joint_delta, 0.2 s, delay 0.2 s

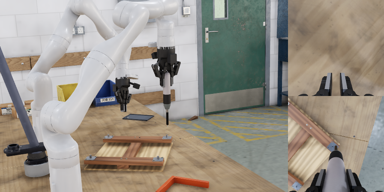R joints 29 50 -26 38 18 94 57, 559 56 282, -1 5 -100, 98 21 0, 32. L joints -25 38 -1 96 -14 59 80, 470 431 102, -12 -30 -95, -73 -62 29, 12. Camera -75 -1509 584, 31 93 -21, 94 -33 -5

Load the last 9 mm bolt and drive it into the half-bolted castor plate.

R503518507513517482527468 L581555617389557545269500
